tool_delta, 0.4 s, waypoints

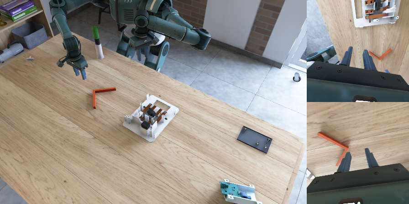R -396 907 1002, 0 100 3, -83 -1 56, 41. L -51 760 979, 0 100 0, -82 0 -57, 31. Base. Camera 1027, 0 75 66, 100 0 0

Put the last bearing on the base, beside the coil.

R500643520501500478517 L500500500 B500500500
